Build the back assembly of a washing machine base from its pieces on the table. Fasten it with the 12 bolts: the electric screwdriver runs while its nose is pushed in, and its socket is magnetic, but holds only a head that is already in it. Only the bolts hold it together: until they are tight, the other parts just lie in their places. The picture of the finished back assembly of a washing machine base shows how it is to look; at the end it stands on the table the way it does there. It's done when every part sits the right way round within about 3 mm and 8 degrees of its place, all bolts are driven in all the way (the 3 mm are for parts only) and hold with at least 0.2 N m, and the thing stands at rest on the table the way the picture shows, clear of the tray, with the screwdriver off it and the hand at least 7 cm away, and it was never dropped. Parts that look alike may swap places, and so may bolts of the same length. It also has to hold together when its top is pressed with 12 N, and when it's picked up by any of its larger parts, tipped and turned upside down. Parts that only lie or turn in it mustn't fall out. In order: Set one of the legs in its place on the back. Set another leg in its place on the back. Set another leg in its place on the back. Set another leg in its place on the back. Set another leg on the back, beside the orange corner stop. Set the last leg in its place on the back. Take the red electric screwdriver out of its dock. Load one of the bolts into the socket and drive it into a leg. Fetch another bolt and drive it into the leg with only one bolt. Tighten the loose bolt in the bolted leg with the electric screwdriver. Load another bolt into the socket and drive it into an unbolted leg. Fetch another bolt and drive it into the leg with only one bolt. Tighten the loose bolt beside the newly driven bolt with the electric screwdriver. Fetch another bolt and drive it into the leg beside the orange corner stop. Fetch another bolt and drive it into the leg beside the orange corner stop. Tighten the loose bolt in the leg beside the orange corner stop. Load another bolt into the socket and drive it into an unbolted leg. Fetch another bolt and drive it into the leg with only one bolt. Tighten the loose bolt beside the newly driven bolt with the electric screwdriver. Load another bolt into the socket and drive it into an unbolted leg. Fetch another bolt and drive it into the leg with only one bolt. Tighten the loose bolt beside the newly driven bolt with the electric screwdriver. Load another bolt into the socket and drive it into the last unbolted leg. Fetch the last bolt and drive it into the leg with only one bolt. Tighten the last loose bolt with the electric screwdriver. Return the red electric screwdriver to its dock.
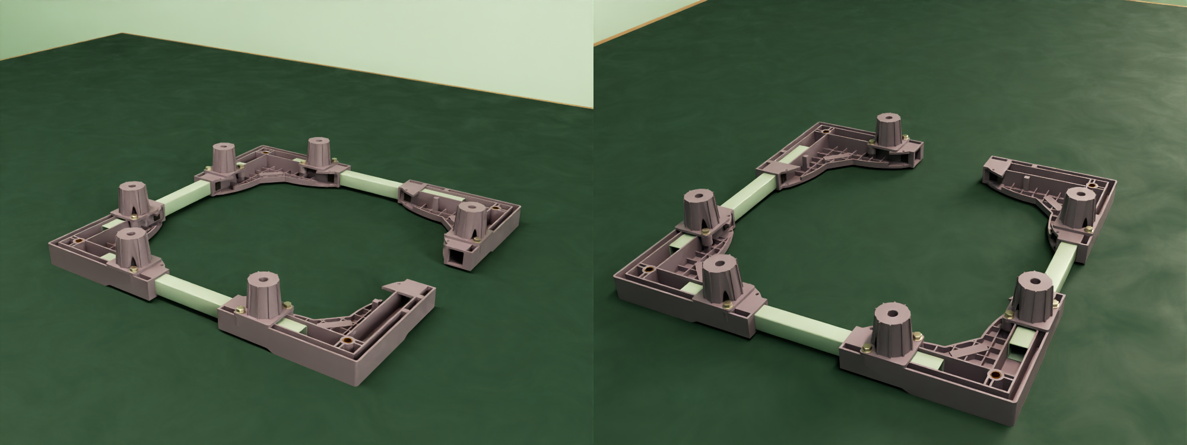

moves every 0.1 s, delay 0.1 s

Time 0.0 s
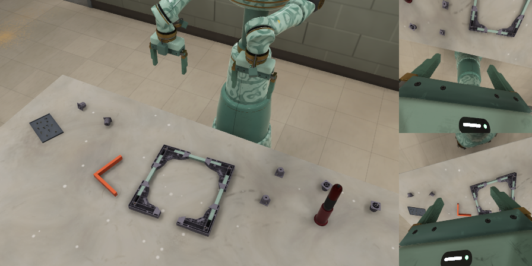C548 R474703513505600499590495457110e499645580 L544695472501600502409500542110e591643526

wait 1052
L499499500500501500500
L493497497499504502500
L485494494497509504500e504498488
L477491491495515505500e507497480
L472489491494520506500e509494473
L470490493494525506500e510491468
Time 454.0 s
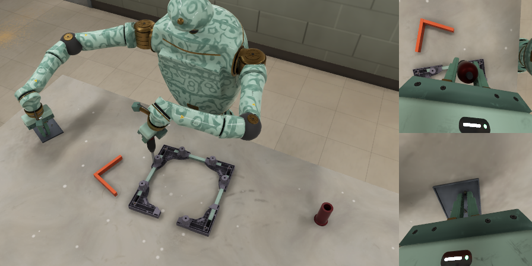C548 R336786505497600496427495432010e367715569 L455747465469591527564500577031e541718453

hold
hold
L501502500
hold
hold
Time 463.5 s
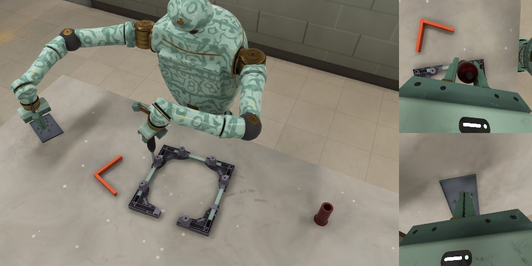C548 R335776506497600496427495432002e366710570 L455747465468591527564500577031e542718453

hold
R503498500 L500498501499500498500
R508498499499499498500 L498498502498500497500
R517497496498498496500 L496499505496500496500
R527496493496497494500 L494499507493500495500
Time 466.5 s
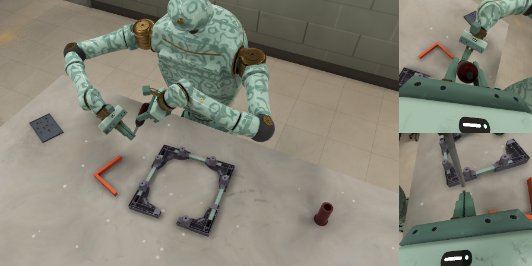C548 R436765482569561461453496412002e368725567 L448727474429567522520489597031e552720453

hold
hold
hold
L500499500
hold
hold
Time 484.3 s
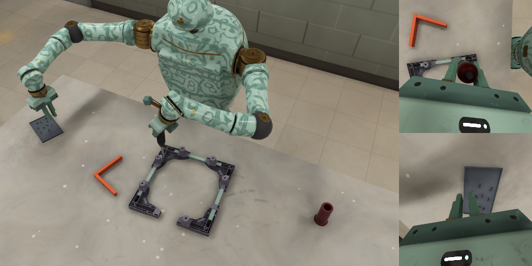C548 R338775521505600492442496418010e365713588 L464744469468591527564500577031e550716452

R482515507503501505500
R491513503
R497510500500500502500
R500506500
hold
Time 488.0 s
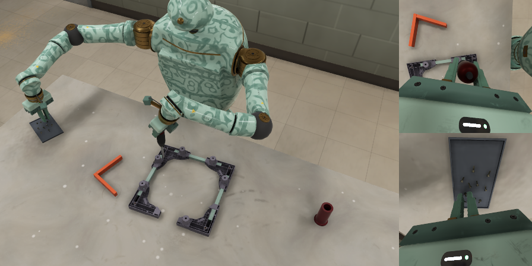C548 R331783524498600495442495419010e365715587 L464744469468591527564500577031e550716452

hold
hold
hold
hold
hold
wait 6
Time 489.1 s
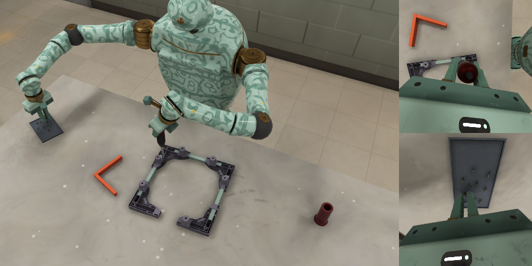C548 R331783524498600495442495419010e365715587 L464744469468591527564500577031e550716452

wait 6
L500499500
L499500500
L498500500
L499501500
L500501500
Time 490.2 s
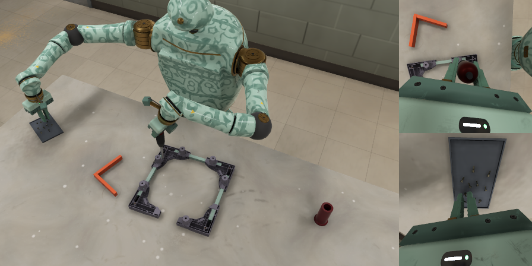C548 R331783524498600495442495419010e365715587 L463744468468591527564499577031e550716452

L500501500
L500501500
L501501501
L501500501
L501500501
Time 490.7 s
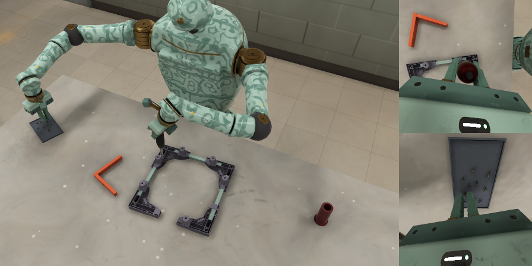C548 R331783524498600495442495419010e365715587 L463746468468591527564500577031e550717452

L500501501
L500501501
hold
L501500500
hold
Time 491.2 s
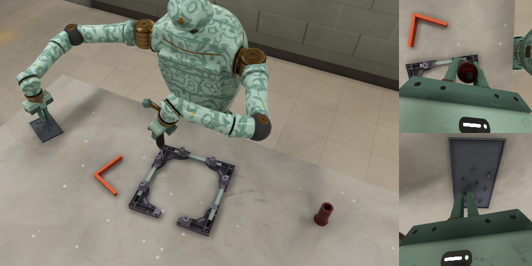C548 R331783524498600495442495419010e365715587 L463746468468591527564500577031e550718452

hold
hold
hold
hold
hold
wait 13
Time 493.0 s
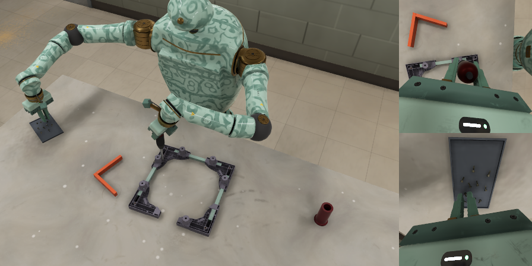C548 R331783524498600495442495419010e365715587 L463746468468591527564500577031e550718452

hold
hold
hold
hold
hold
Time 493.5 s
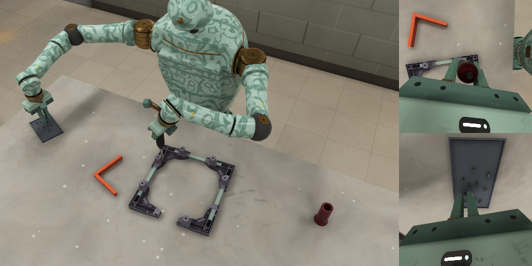C548 R331783524498600495442495419010e365715587 L463746468468591527564500577031e550718452

hold
hold
hold
hold
hold
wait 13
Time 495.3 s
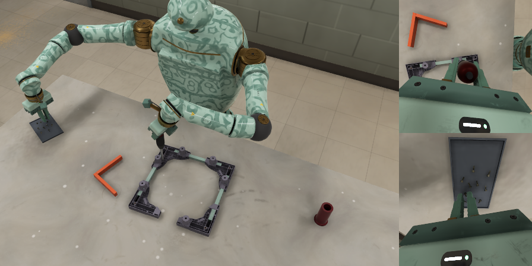C548 R331783524498600495442495419010e365715587 L463746468468591527564500577031e550718452

hold
hold
hold
hold
hold
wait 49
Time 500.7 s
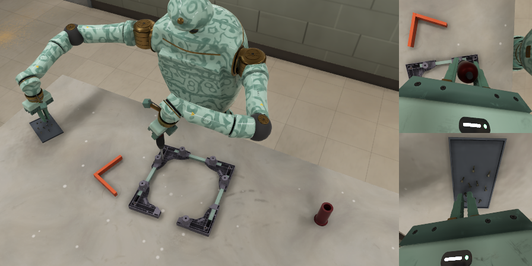C548 R331783524498600495442495419010e365715587 L463746468468591527564500577031e550718452

hold
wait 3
R500500501
R500501501 L501501501
R499503501 L500502501
R499506500 L500503501
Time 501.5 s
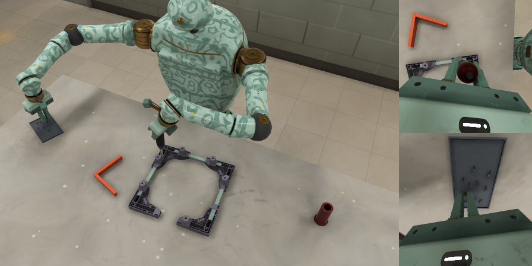C548 R331783524498600495442495419010e365715587 L463747468468591527564500577031e550718453

R500508500 L500504500
R500507501
R501504501 L500503501
R500502501
hold
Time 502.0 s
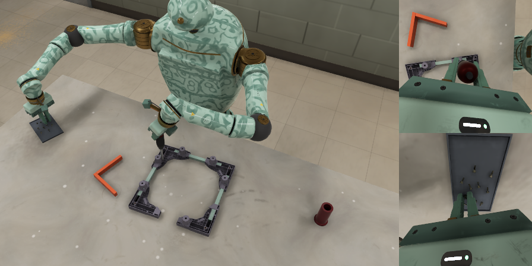C548 R331786524498600495442495419010e365716586 L463747468468591527564500577031e550718453

hold
R500500500500500500497
hold
R500500500 L501503500
hold
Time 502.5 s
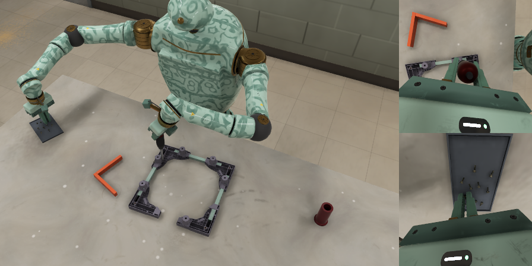C548 R331786524498600495442495419007e365716586 L463747468468591527564500577031e550718453

R500500500500500500497
L500502501
hold
hold
L500503500
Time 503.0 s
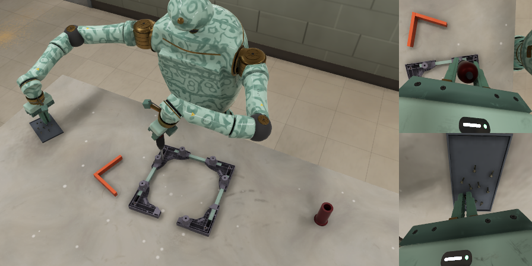C548 R331786524498600495442495419006e365716586 L463747468468591527564500577031e550719453

R500498500
R500496498 L500503501
R501494495
R503494490
R504496485
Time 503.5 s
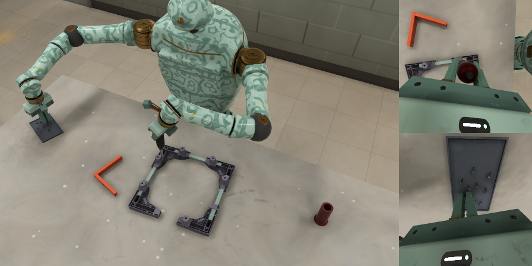C548 R331784522498600495442495419006e365716585 L463748468468591527564500577031e550719453

R505498481e500497483 L501502501
R506500480
R507500480
R507500480
R506499480
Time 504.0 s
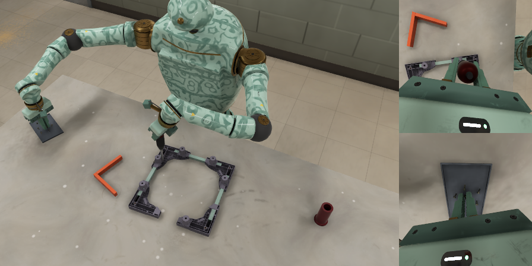C548 R334784512498600495442495419006e366715576 L463748468468591527564500577031e550719453

R506499480
R506500482
R505502485 L501503501
R503503490
R501504495 L500503500
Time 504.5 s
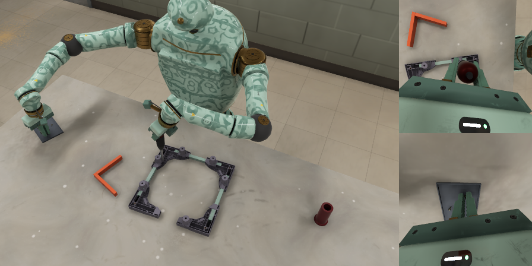C548 R337785503498600495442495419006e367716568 L463748468468591527564500577031e550719453

R500504499500500500507
R500503501
hold
hold
hold
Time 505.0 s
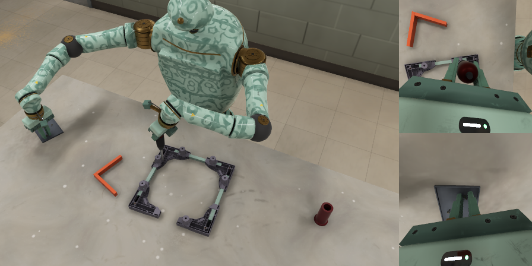C548 R337786503498600495442495419013e367717567 L463748468468591527564500577031e550719453

hold
L500501501
L500499501
R500500500 L500497500
R500498500 L501498500
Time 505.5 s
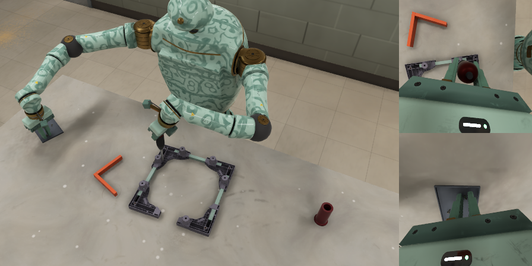C548 R337786503498600496442495419013e367717567 L463747468468591527564500577031e550718452

R500496500
R499493502
R497491503500500500496
R496492503
R496495503
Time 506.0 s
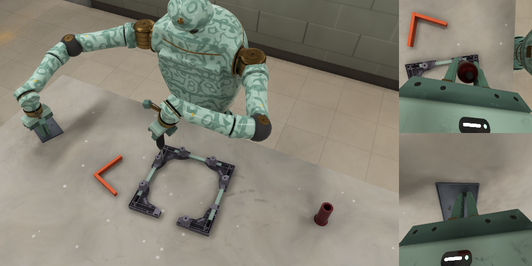C548 R336783504498600496442495419008e367715568 L463747468468591527564500577031e550718452

hold
R499499501
hold
hold
hold
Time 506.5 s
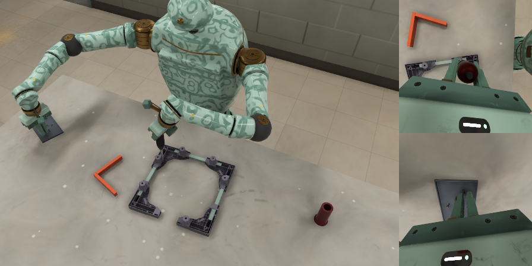C548 R335783504498600496442495419008e367715568 L463747468468591527564500577031e550718453

hold
hold
hold
hold
hold
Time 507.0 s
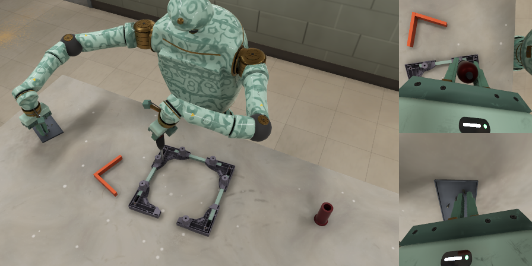C548 R335783504498600496442495419008e367715568 L463747468468591527564500577031e550718453

hold
hold
hold
hold
hold
